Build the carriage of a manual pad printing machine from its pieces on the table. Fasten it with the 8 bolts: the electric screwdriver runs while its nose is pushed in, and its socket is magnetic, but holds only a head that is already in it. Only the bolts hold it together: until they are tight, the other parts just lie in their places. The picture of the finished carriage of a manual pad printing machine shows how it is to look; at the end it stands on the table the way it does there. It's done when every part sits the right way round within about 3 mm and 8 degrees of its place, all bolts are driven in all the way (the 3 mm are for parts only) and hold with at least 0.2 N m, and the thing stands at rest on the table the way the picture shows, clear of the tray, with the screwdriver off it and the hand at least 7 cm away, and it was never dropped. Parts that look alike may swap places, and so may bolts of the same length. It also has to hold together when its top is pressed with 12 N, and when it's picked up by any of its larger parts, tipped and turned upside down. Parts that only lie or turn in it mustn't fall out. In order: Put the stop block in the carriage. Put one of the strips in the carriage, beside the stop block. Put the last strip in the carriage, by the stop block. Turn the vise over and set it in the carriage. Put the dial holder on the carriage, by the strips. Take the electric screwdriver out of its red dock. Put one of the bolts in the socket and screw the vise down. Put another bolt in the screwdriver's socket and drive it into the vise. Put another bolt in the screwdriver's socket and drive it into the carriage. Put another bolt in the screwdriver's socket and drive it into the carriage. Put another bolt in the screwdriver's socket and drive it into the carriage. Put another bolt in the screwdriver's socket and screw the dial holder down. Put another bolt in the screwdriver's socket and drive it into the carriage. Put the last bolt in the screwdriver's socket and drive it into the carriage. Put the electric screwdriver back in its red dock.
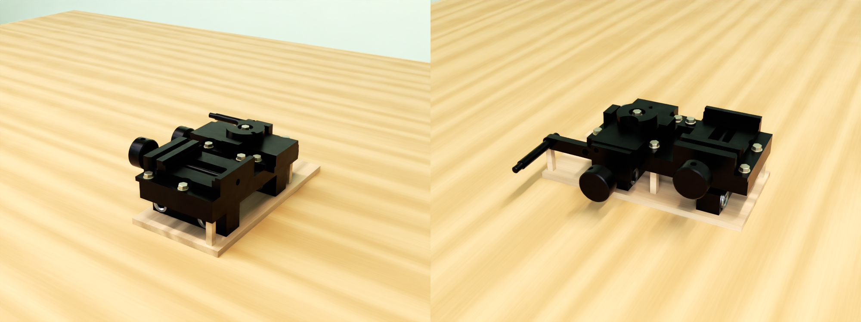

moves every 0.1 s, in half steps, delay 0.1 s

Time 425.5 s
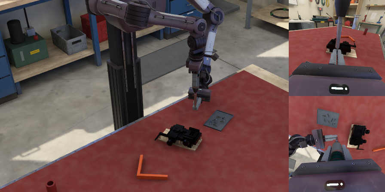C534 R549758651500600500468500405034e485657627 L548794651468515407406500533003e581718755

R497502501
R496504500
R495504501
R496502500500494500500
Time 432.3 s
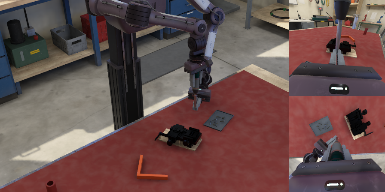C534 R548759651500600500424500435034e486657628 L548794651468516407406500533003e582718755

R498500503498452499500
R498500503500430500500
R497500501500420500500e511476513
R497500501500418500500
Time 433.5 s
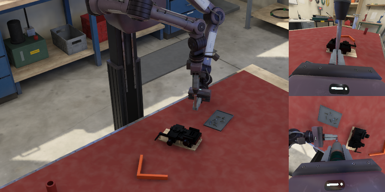C534 R549759652500600500476500403034e488652631 L548794651468516407406500533003e582718755

R496500502498518499500
R497502501500494500500
R497502501501492498500
hold
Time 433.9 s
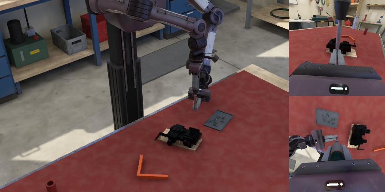C534 R549759652500600500468500405034e488652630 L548794651468516407405500533003e581718755

hold
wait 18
R497494501
R497482501
R496474502
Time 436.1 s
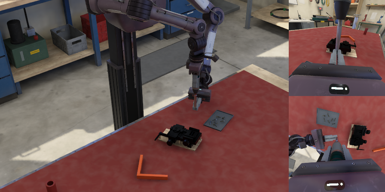C534 R549759651500600500468500405034e487652630 L548794651468515407406500533003e581718755

R491472504500500500500
R489480503
hold
R497494501
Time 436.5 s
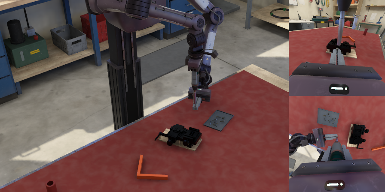C534 R547754652500600500468500405034e486649629 L548794651467515407406500533003e581718755

hold
R497496501
hold
hold
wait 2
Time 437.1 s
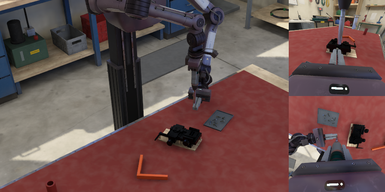C534 R548754652500600500468500405034e486649629 L548794651468515407406500533003e581718755

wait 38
R497498501
R500504500
R503512499
R501512498
R498508499
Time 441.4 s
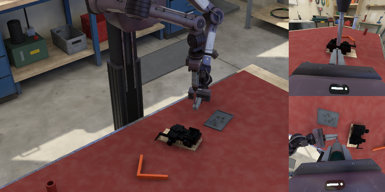C534 R548756652500600500468500405034e487651630 L548794651468515407406500533003e581718755

R497504501
hold
hold
hold
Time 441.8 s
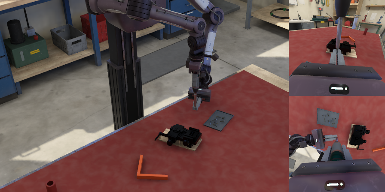C534 R549758652500600500468500405034e487651630 L548794651468515407406500533003e581718755

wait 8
R497500501
R497502501
R497504501
R497504501
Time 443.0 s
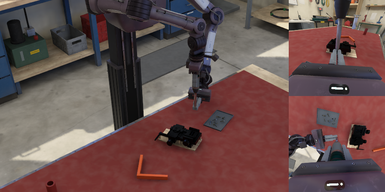C534 R549758652500600500468500405034e487652630 L548794651468515407406500533003e581718755

R496502502
R497502501500494500500
R497502501500486500500
R497500501498496499500
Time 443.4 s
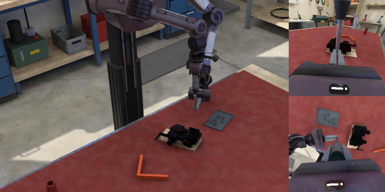C534 R549759652500600500473500404034e488652630 L548794651468516407405500533003e581718755

R497500501498520499500
hold
R495502501501488498500
hold
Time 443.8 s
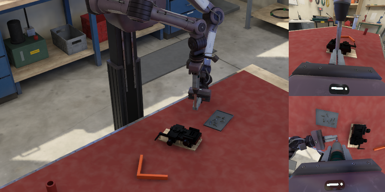C534 R549760652500600500469500405034e488653630 L548794651468515407406500533003e581718755

R496498500500512500500
R496498500500516500500
R497498498500488500500
R497498498500490500500
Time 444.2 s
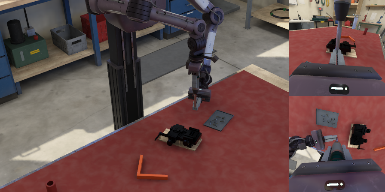C534 R549759651500600500470500405034e487653630 L548794651468515407406500533003e581718755

R497498501500528500500
R496498502498560499500
R496498502500576500500
R496498500500580500500e498522496
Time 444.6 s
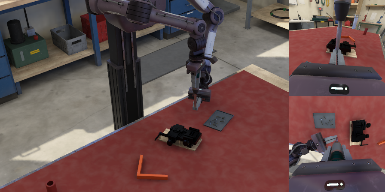C534 R549759651500600499437499423034e486656628 L548794651467515407406500533003e581718755

R495498501500582500500
R496498502500582500500
R497498501500582500500
R497498501500552500500
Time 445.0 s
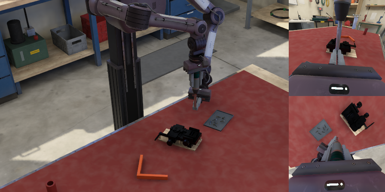C534 R548759651499600499403499475034e485661627 L548794651467515407406500533003e582718755

R497498501500500500500
R497498501500464500500
R496498502500450500500
R496500502500448500500e507482507
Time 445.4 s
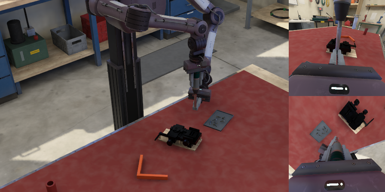C534 R549759651500600499409499459034e485660627 L548794651468515407406500533003e582718755

R497500501500450500500
R497498501500468500500
R496500502500498500500
R496500502500512500500
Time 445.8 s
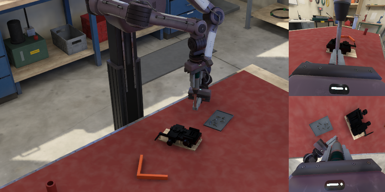C534 R549760651499600499421499439034e486658628 L548794651468515407406500533003e581718755

hold
hold
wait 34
L497496501500500500515
L497496501500500500513
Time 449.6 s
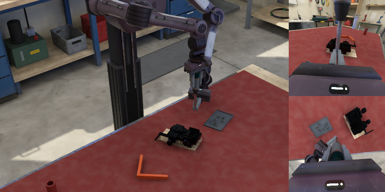C534 R549760651499600499418499443034e486658628 L548794651468516407406500533003e582718755

hold
hold
hold
hold
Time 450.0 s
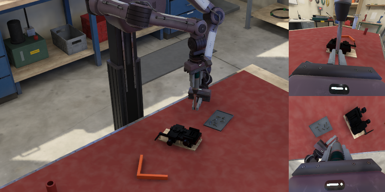C534 R548760652499600499418499443034e486658628 L548794651468516407406500533017e582718755

R497496498 L500502504500500500494
R495490481501498498500 L507500519503500502500
R492486460500492500500 L519500535510498506500
R489490434495480501500 L532506529531492519500
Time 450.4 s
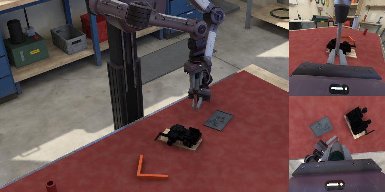C534 R548759649500600501419500442034e484658627 L549794653468517407405498533009e584716758

R494494429498466499500 L536508510547488534500
R497496501500500500500 L497498501500500500500
hold
hold
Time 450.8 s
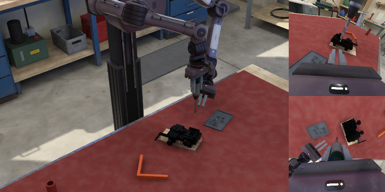C534 R548759644500600500423500436034e484657626 L552795656468524408405487529010e586713759

hold
hold
hold
hold
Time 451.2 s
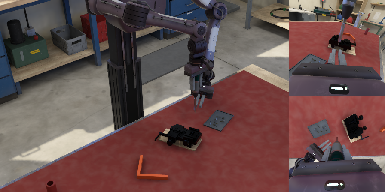C534 R548759644499600499423499437034e483657626 L552794656469523408405489530010e586713759

hold
hold
hold
hold
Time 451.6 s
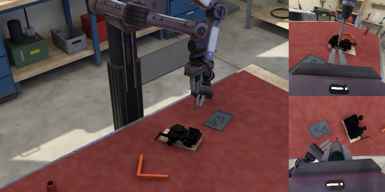C534 R548759644499600499423499437034e483657626 L552794656469523408405489530010e586713759

hold
hold
hold
hold
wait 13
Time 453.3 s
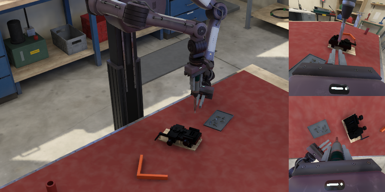C534 R548759644499600499423499437034e483657626 L552794656469523408405489530010e586713759

hold
hold
hold
hold
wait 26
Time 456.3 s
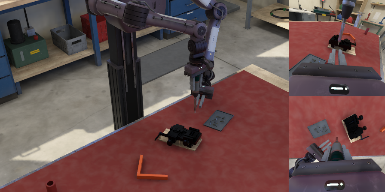C534 R548759644499600499423499437034e483657626 L552794656469523408405489530010e586713759

hold
hold
hold
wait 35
R496494491500496500500 L504500500509498505500
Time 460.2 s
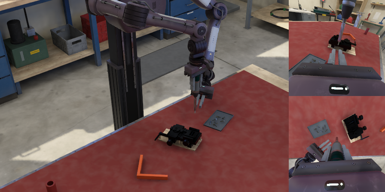C534 R548759644499600499423499437034e483657626 L552794656469523408405489530010e586713759

R496490472500490500500 L519502500524494515500
R496494449501480498500 L530504497538486526500
R496504430501466498500 L531508495550480533500
R497508421498456499500 L527510493557474537500
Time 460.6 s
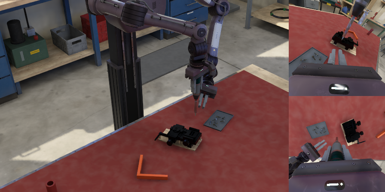C534 R548759633500600500434500425034e481656625 L558796655471542414407465514010e591707761

R497510421498454499500 L525510494560468537500
R498512426501456498500 L525508497560464532500
R498512431501462498500 L525508497559460529500
R498516445498474499500 L523508497558456528500
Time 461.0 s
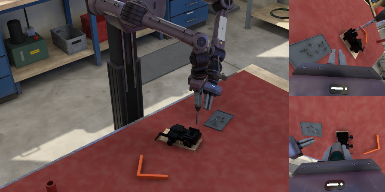C534 R548762616500600501462501408034e482656625 L564798654478571433422446469010e594702758

R498524468498486499500e513532506 L523508497556452523500e506494445
R497520489 L526508500557448518500
R497508498 L526508500554444515500
L526506500553442509500
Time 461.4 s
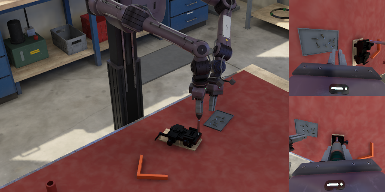C534 R548767612501600500468500405034e482660625 L570800653487591460452459422010e594701746

L527504502551440505500
L528506501547440500500
L529508499545442495500
L521514496535454493500
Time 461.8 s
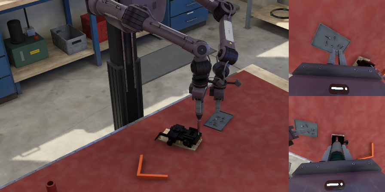C534 R548767612501600500468500405034e483660625 L576801653496599487489487402010e591703733

L510526495519472495500
L504526500508488498500
hold
L499500502501500498500
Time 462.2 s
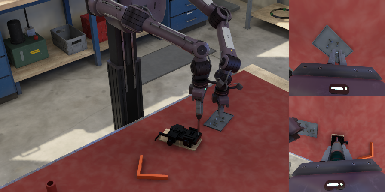C534 R548767612501600500468500405034e482660625 L579806652499600500507500400010e583705720

R496496502
L497498501
hold
hold
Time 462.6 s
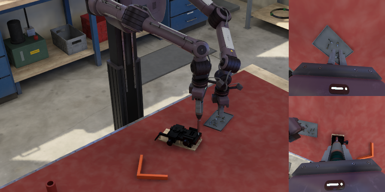C534 R548767612501600500467500405034e482660625 L579806652500600501507501400010e583705719

hold
hold
hold
hold
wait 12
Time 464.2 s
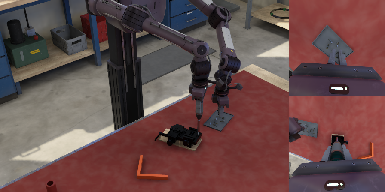C534 R548767612501600500468500405034e482660625 L579806652500600500507500400010e583705719

hold
hold
hold
hold
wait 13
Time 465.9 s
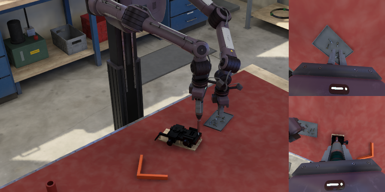C534 R548767612501600500468500405034e482660625 L579806652500600500507500400010e583705719

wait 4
R495498501
R493504503
R493506503
R493506503
R496504502
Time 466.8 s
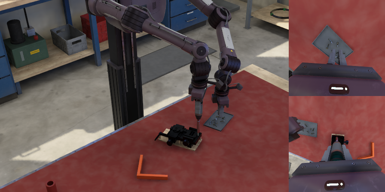C534 R548768612501600500468500405034e482661625 L579806652500600500507500400010e583705719

R496502502
R497502501
R497502501
R496502502
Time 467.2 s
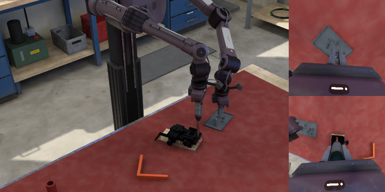C534 R548770612501600500467500405034e482662625 L579806652500600500507500400010e583705719

R496502502
hold
R495498501
hold
